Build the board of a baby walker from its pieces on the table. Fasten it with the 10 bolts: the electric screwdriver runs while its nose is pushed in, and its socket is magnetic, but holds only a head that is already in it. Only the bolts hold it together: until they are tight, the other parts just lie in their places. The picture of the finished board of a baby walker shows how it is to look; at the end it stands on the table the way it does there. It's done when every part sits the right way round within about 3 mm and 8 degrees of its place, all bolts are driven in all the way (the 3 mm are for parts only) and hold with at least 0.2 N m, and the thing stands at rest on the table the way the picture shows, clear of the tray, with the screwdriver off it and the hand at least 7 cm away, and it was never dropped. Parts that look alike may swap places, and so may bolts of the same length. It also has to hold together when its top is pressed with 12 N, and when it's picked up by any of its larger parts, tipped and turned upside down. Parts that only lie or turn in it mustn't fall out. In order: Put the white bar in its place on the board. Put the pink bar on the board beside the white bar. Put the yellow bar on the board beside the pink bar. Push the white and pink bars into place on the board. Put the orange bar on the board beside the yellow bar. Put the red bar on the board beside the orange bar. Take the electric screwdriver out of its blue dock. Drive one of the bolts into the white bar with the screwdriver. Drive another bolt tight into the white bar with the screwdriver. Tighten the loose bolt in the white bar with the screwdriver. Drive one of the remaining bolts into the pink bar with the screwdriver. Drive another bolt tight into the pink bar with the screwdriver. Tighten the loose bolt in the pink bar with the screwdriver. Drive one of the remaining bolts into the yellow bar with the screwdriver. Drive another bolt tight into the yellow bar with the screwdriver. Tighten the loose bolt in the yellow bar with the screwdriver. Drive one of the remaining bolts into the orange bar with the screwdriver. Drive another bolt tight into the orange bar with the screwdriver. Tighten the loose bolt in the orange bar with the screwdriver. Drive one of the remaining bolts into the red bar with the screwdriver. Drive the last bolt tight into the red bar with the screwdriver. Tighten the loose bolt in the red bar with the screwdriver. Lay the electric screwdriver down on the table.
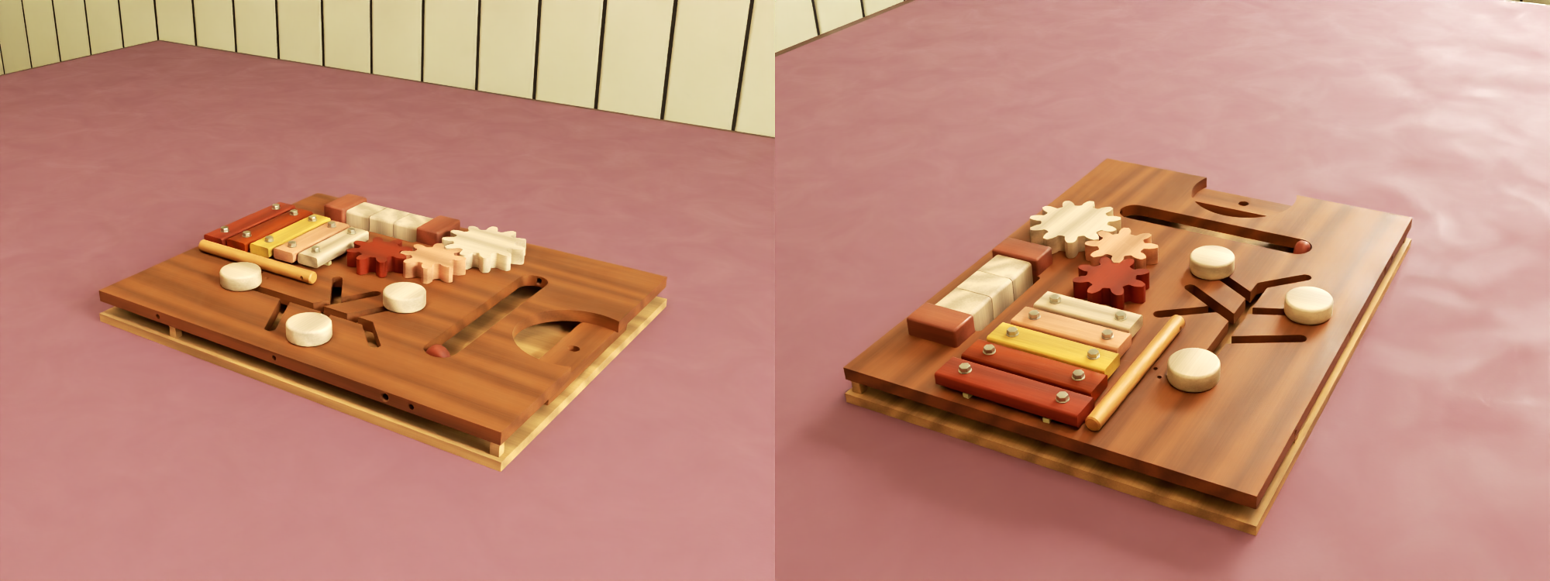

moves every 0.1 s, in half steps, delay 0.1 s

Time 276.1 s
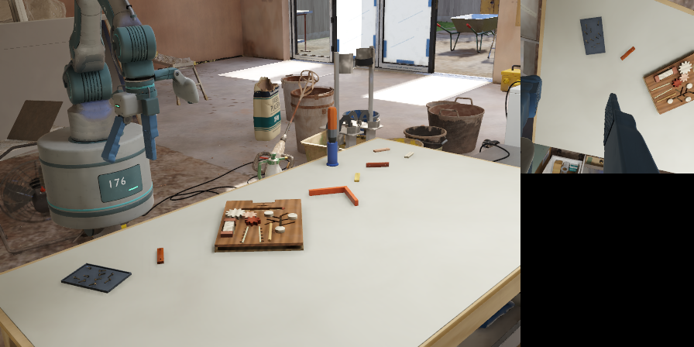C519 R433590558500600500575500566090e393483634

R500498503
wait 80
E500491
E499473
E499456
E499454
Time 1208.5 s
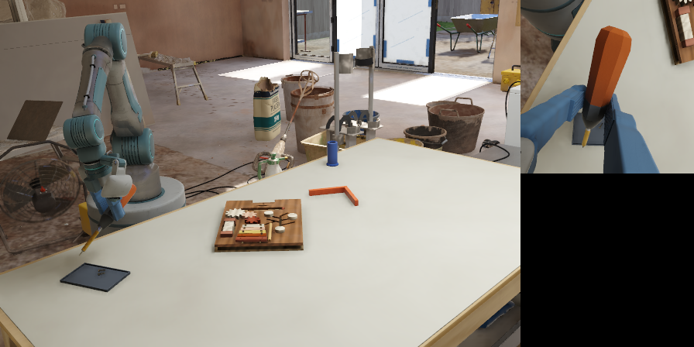C519 R405637594518595525582500443033e390533664

R595462521526500482500
R594468520526500482500
R593470518526500482500
R591472519526500482500
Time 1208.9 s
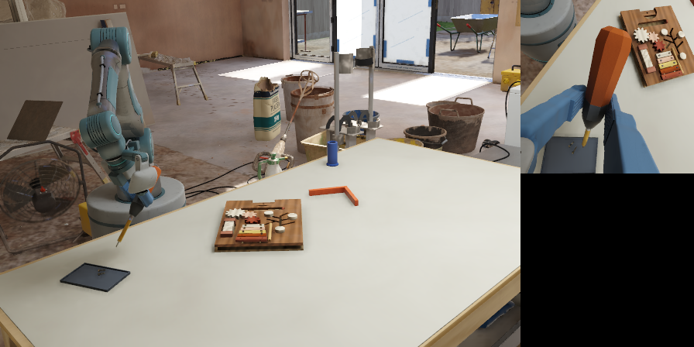C519 R425631598529586542582500443033e395537657

R590474518525500480500
R589474516525500480500
R591476515526500482500
R591478515526500482500
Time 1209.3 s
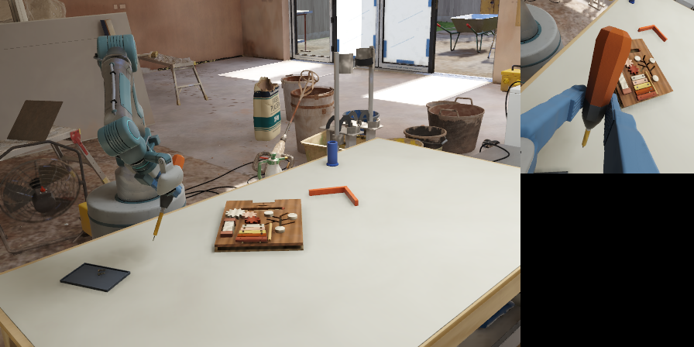C519 R442626601538574555582500443033e399541652

R591480515526502482500
R589482514525502480500
R588482512525500480500
R586484511526500482500
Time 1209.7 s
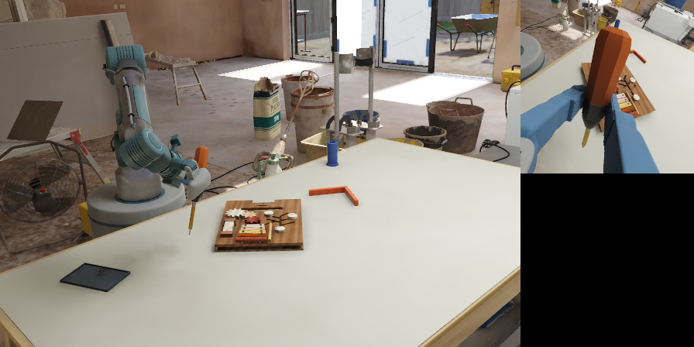C519 R461623603547557567582499443033e406547645

R586486512526502482500
R583488512525502483500
R580490511523502484500
R563500508520502486500
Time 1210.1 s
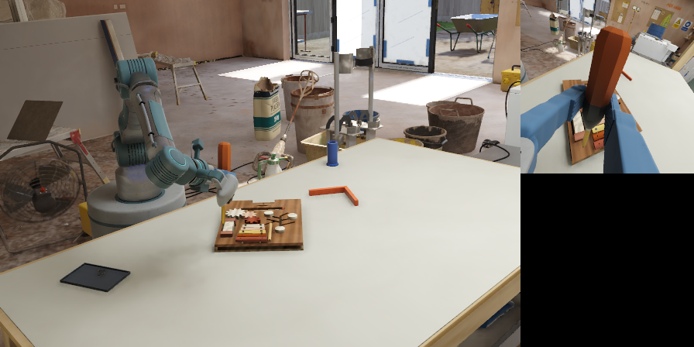C519 R480620605553536577582500443033e416558637

R542510505516500489500
R522512504510502493500
R509508503
R502504503
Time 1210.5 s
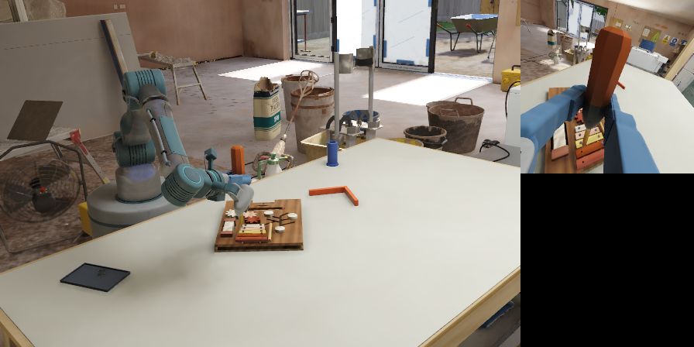C519 R486623605555527579582500443033e419563633

R499504503500500500500
R500504503
R499502503
R499502503
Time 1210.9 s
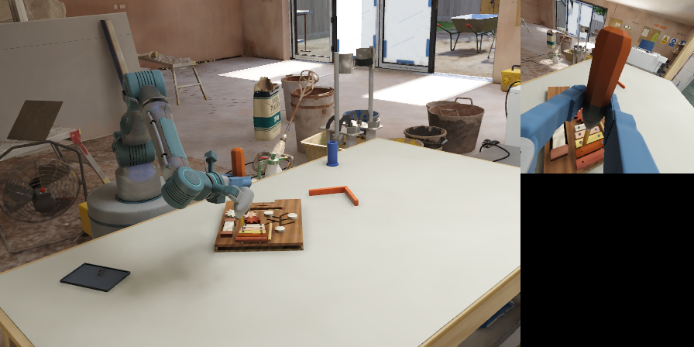C519 R486624605555527579582500443033e419563633

R499502503
hold
R499498503
hold
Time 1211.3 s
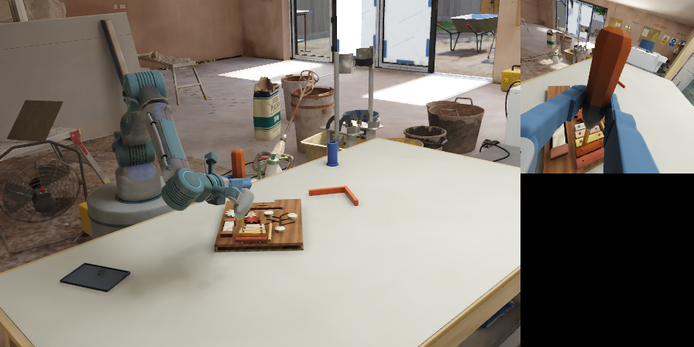C519 R486625605555527579582500443033e419564633

hold
hold
hold
hold
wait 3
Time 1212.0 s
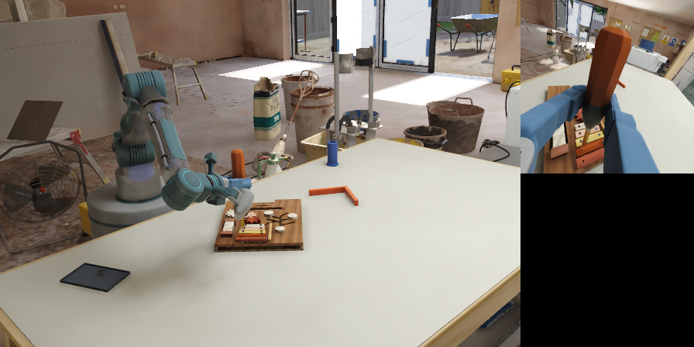C519 R486625605555527579582500443033e419564633

hold
hold
hold
hold
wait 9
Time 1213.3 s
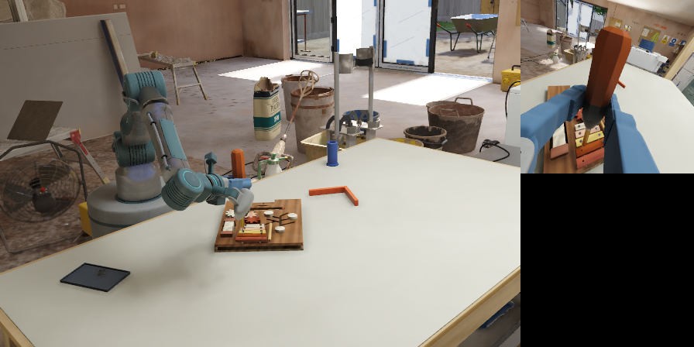C519 R486625605555527579582500443033e419564633

hold
hold
hold
hold
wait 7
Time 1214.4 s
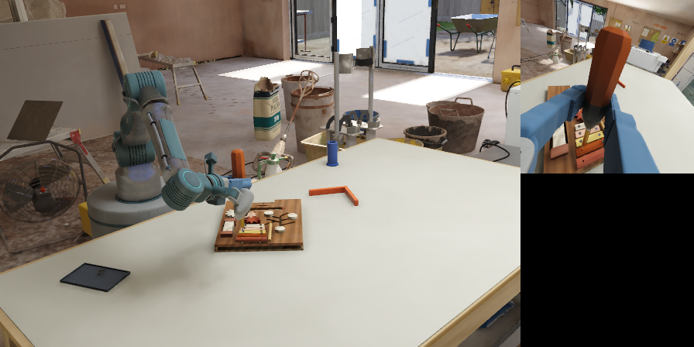C519 R486625605555527579582500443033e419564633

hold
hold
hold
hold
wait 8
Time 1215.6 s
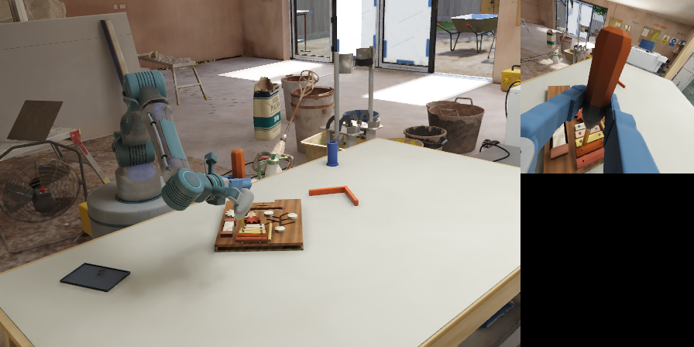C519 R486625605555527579582500443033e419564633

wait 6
R498498501
R497500499
R496502498
R497502499
